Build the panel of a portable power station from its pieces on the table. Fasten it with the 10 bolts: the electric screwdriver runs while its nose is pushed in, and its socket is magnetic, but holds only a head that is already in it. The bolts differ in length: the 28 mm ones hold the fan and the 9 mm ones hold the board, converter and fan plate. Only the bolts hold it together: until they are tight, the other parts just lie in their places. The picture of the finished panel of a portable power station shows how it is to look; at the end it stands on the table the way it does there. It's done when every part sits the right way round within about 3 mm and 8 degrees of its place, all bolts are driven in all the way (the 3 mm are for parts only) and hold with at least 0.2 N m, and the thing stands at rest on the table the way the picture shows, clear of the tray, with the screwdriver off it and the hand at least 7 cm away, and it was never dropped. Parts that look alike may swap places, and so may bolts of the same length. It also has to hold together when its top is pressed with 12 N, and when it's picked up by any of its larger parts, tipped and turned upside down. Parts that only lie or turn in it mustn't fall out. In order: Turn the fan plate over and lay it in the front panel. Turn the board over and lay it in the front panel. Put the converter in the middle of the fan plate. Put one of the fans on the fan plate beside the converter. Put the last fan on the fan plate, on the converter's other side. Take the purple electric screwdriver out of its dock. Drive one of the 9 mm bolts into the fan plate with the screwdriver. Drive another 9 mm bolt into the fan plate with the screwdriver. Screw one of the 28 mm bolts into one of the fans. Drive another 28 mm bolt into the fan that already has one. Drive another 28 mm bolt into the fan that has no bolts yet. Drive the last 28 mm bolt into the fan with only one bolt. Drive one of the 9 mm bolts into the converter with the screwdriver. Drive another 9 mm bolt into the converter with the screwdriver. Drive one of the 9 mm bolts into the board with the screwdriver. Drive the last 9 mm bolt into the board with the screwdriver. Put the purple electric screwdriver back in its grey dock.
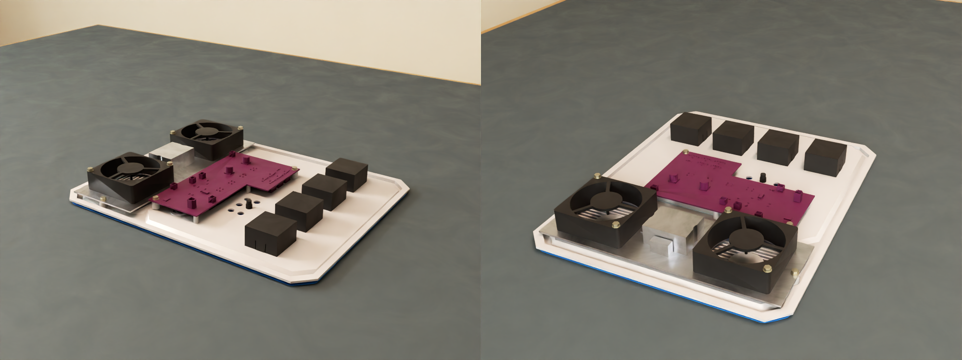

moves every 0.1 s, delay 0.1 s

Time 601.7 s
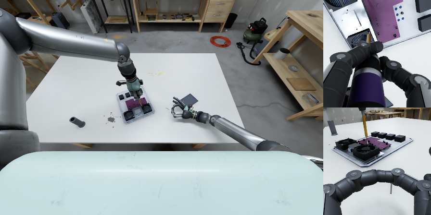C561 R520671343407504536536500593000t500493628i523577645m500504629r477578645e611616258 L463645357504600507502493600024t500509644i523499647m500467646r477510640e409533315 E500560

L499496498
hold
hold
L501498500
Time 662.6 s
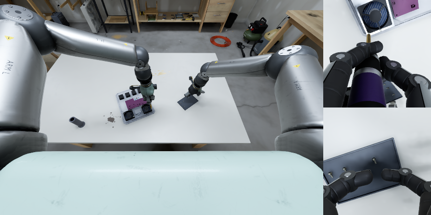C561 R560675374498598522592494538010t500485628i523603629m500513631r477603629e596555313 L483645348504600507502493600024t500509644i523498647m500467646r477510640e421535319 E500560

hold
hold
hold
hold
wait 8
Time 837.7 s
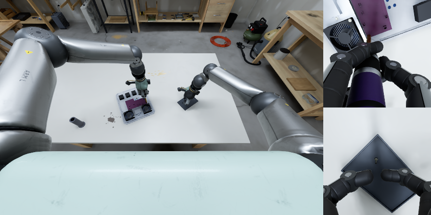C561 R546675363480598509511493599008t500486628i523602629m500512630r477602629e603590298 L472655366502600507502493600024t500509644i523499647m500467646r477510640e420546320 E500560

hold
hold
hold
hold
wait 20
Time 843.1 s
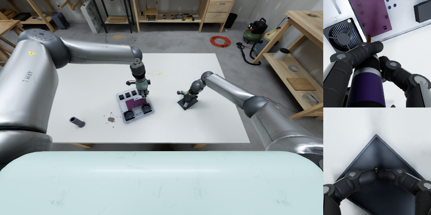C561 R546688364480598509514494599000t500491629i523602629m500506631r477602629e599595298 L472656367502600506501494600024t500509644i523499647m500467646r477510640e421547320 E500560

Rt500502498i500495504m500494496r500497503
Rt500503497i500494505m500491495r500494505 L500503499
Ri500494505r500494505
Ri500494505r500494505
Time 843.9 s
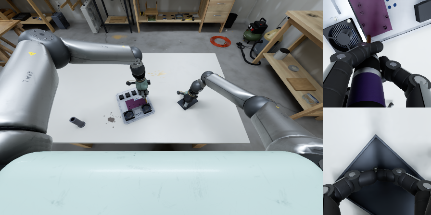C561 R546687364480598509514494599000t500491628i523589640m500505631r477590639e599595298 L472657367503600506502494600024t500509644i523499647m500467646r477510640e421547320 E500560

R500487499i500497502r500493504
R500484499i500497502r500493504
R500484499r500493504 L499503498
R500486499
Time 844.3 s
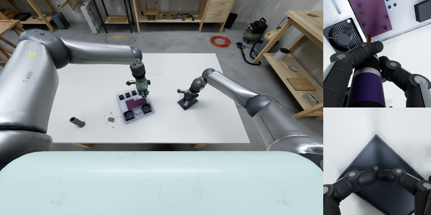C561 R546681364480598509514494599000t500491628i523586642m500505631r477582643e601593298 L472657367503600506502494600024t500509644i523499647m500467646r477510640e421547320 E500560

R500491499r500497501
L500503498
Rr500498501
hold
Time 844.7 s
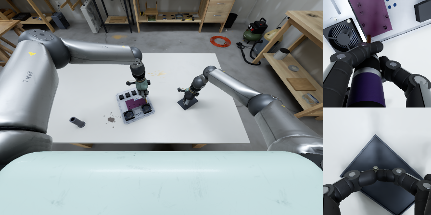C561 R546679364480598509514494599000t500491628i523586642m500505631r477579645e601592298 L472657367503600506502494600024t500509644i523499647m500467646r477510640e421548320 E500560

hold
L499504498r500499500
Lr500499501
L500503498500500500500
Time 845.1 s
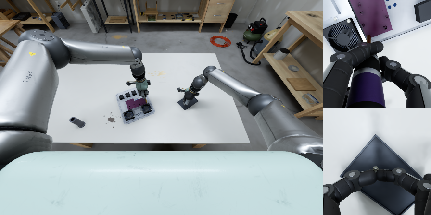C561 R546679364480598509514494599000t500491628i523586642m500505631r477578645e601592298 L472657367503600506502494600024t500509644i523499647m500467646r477510640e421548320 E500560

hold
L499503498r500501499
Li500501500
Rm500492495
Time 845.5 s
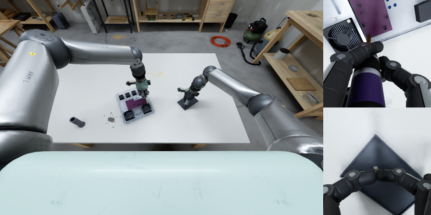C561 R546679364480598509514494599000t500491628i523586642m500505631r477578645e601592298 L472657367503600506502494600024t500509644i523499647m500467646r477510640e421548320 E500560

hold
Li500501499
hold
hold
hold
hold
hold
hold
hold
hold
hold
hold
hold
hold
Lr500500501
hold
hold
Lr500501499
hold
hold
hold
hold
hold
hold
hold
hold
hold
hold
Rm500491494
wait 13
Rt500504498
hold
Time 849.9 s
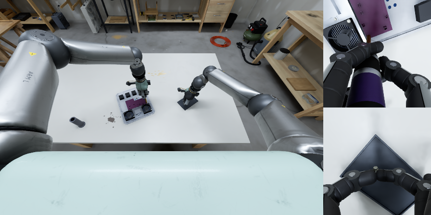C561 R546679364480598509514494599000t500491628i523586642m500505631r477578645e601592298 L472657367503600506502494600024t500509644i523499646m500467646r477510640e421548320 E500560

hold
hold
Rm500492495
hold
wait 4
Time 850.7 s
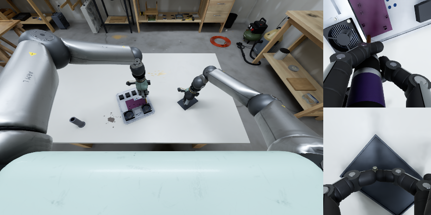C561 R546679364480598509514494599000t500491629i523586642m500505630r477578645e601592298 L472657367503600506502494600024t500509644i523499646m500467646r477510640e421548320 E500560

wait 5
Rm500493496
hold
R500497499 L499502498
R500492499e501494503 L499500498
R500486494500499501500 L500498498
R500480485499496502500 L500497498
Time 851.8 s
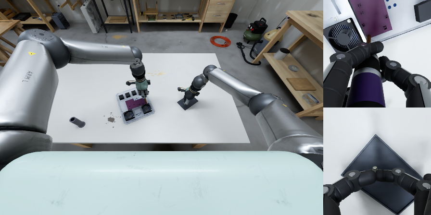C561 R547676363480597509513494599000t500490629i523586642m500504630r477578645e603591298 L472656367503600506502494600024t500509644i523499646m500467646r477510640e421547320 E500560

R498478472499494505500e521491490 L500495498
R497482460498493508500t500505497e529490483 L500493498
R494487452499494514500 L500490498
R489490451502497522500 L500489498
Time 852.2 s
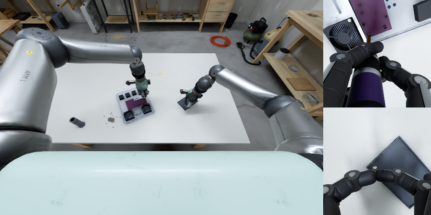C561 R545669347467594505505496600000t500491629i523586642m500505630r477578645e616588288 L472654366503600506502494600024t500509644i523499646m500467646r477510640e420546319 E500560

R485494462505502528500 L499487498
R482499478506507531500 L499484499
R480502491507510533500 L503479499500501500500e503486500
R480505501506511534500e503524462 L510474496500503500500
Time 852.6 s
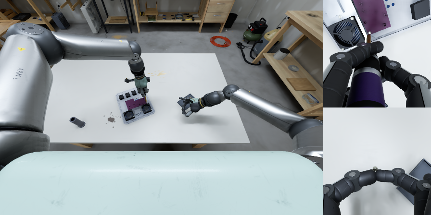C561 R536667337431570517516491598000t500491629i523586642m500504630r477578645e628593267 L473648366503600507503493600024t500509644i523499646m500467646r477510640e419542320 E500560

R481507505505512534500 L521476490500505500500
R481509506504511535500 L534484484500507500500
R481509507504509533500 L542489481500508500500
R479510507505506529500 L543492479499509500500e531495505
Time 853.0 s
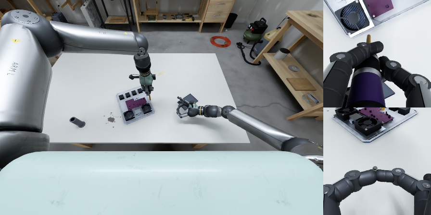C561 R527669340409528532533498594000t500491629i523586642m500504630r477578645e621607256 L486640360503600506512493599024t500509644i523499646m500467646r477510640e426538321 E500560

R480507506505503521500 L542491481500509500500
R483505504504501514500 L542490481500510500500
R489503503503501508500 L542490480500510500500
L542491480500509500500
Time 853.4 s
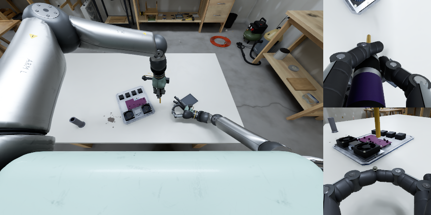C561 R520671342407504535535500594000t500491629i523586642m500504630r477578645e610617257 L505637352504600506527493596024t500509644i523499646m500467646r477510640e440535321 E500560

L537492482500508500500
L532492485500507499500
L523493489500505499500
L514495492500503500500
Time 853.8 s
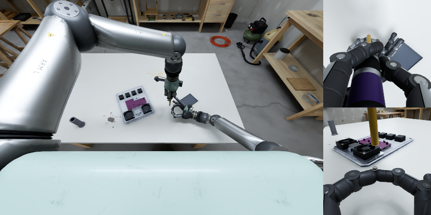C561 R520671342407503536536500593000t500491629i523586642m500504630r477578645e610617258 L519634346505600505536493593024t500509644i523499646m500467646r477510640e450534321 E500560

L507496494500502500500
hold
hold
hold
hold
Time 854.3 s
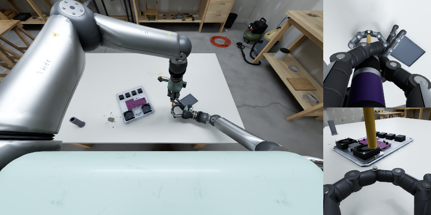C561 R520671342407504536536500593000t500491629i523586642m500504630r477578645e610617258 L521634345505600505538493592024t500509644i523499647m500467646r477510640e452534321 E500560

hold
hold
hold
hold
hold
hold
hold
Li500500501
hold
Li500501500
hold
hold
Rm500494497 Li500501499
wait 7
L499499499500501500500
L499503499500503500500
L500507498500505500500
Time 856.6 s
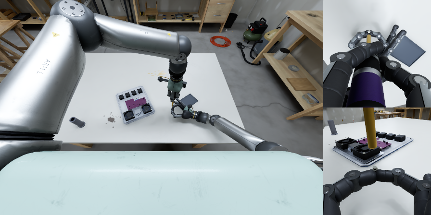C561 R520671342407504536536500593000t500491629i523586642m500504630r477578645e610617258 L522634345505600505539493592024t500509644i523499647m500467646r477510640e452534321 E500560

L500511498500507500500
L499513499500508500500
L498510499500506500500
R499498499 L498505498
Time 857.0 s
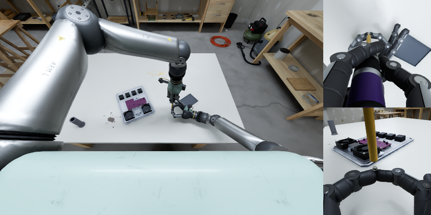C561 R520671342407504536536500593000t500491629i523586642m500504630r477578645e610617258 L522639345505600504548494587024t500509644i523499647m500467646r477510640e453537321 E500560

L498502499
hold
hold
Rt500505496 L499499498
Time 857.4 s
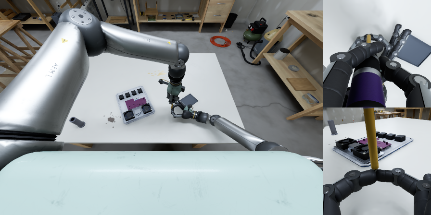C561 R520671342407504536536500593000t500491629i523586642m500504630r477578645e610617257 L522641345505600504549494587024t500509644i523499647m500467646r477510640e453538321 E500560

L500499499
L500499500500499500500
L498499500500495500500
L496498499500492500500e500500500
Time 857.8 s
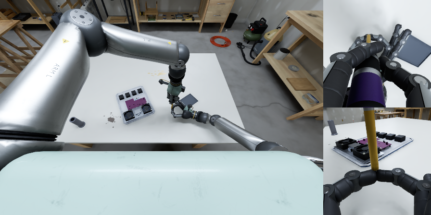C561 R520671342407504536536500593000t500491629i523586642m500504630r477578645e610617257 L522641345505600504548494588024t500509644i523499647m500467646r477510640e453538321 E500560

L497498498500492500500
L499499498
Rt500503498i500502499m500497499r500502499 L500499499500505500500
Rt500504497i500503498m500496498r500505497 L500499500500513500500
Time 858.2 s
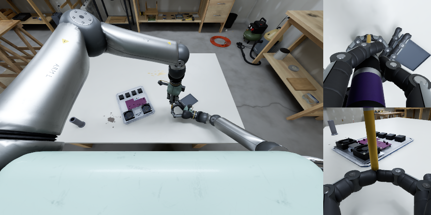C561 R520671342407504536536500593000t500491629i523586642m500504630r477578645e610617257 L521641345505600505541494591024t500509644i523499647m500467646r477510640e454538321 E500560

Ri500504497m500497499r500506497 L500499498500516500500
Ri500505497r500506497 L499499497500513500500
Rm500496498 L499499498500502500500
Rt500505496i500505497m500495497r500500499 L498499499500494500500
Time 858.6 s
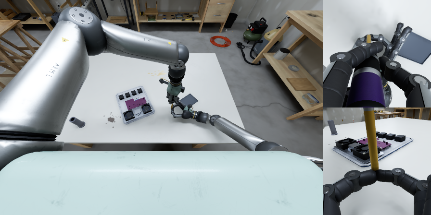C561 R520671342407504536536500593000t500491629i523588641m500504631r477584642e610617257 L522641344505600504557494582024t500509644i523499647m500467646r477510640e454537321 E500560

Ri500502499m500494497r500497501 L498500499500495500500
Rr500496502 L499500499
Ri500498501r500496502 L499498499
Rr500496502 L499497499
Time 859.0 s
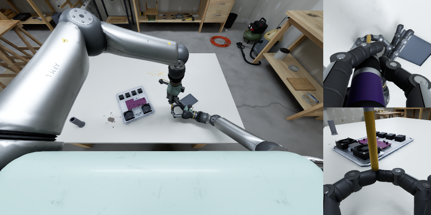C561 R520671342407504536536500593000t500491629i523590639m500504631r477582643e610617257 L522641345505600504553494585024t500509644i523499647m500467646r477510640e453537321 E500560

L499497499
hold
hold
hold
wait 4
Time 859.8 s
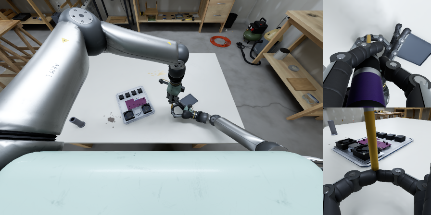C561 R520671342407504536536500593000t500491629i523585643m500504631r477578645e610617257 L522641345505600504553494585024t500509644i523499647m500467646r477510640e453537321 E500560

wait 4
L499496499500499500500
L499493498500498500500
L498491498500492500500
Rm500495497 L498491499500486500500
R499499499t500503499m500495497 L497490499500480501500
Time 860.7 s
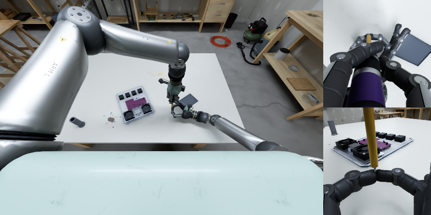C561 R520671342407504536536500593000t500492628i523585643m500503630r477578645e610617257 L521639345505600505545494589024t500509644i523499647m500467646r477510640e453537321 E500560

Ri500505497r500501499 L497489500500475500500
Rt500504498m500494496 L497489500500475500500
Rt500504498m500493496r500501500 L497490499500478500500e501498500
R499499499i500502499r500500501 L497492499500484500500
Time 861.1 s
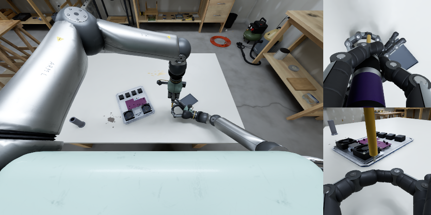C561 R520671342407504536536500593000t500492628i523588641m500503630r477579644e610617257 L521635345503600506512494599024t500509644i523499647m500467646r477510640e452537321 E500560

Rr500499501 L498495499500490500500
Rr500498501 L498497499500495500500
hold
hold
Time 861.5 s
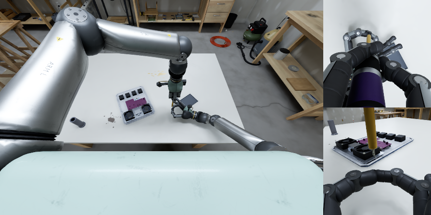C561 R520672342407504536536500593000t500492628i523589640m500503630r477578645e610617258 L520634345502600506498494600024t500509644i523499647m500467646r477510640e452537321 E500560

hold
hold
hold
hold
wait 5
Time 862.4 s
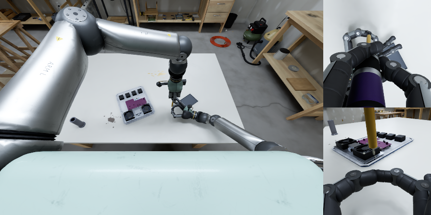C561 R520672342407504536536500593000t500492628i523589640m500503630r477578645e610617258 L520634345502600506498494600024t500509644i523499647m500467646r477510640e452537321 E500560

Rt500503499i500502499m500496497r500503498
Rt500498500i500506495m500503499r500514492
Rt500494500i500512491m500509500r500518490
Rt500493501i500512491m500510501r500517489
Rm500507501r500512490
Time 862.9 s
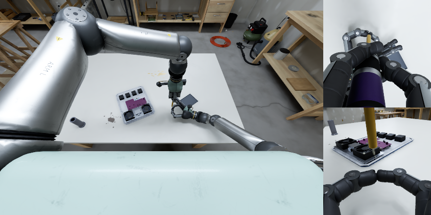C561 R520672342407504536536500593003t500488628i523597634m500510630r477596635e610617258 L520634345502600506498494600024t500509644i523499647m500467646r477510640e452537321 E500560

Ri500504496r500505496
Ri500503497r500507493
Rr500506494
Rr500504496
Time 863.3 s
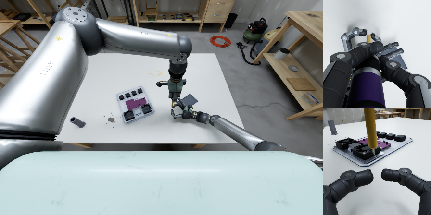C561 R520672342407504536536500593009t500486629i523602629m500513631r477599632e610617258 L520634345502600506498494600024t500509644i523499647m500467646r477510640e452537321 E500560

Rr500502498
L497496499
Rm500501500 L493493501
R502498498499500498500t500496500m500504500r500502498 L484493503
R506497497498500494500t500492500m500507500 L473495506
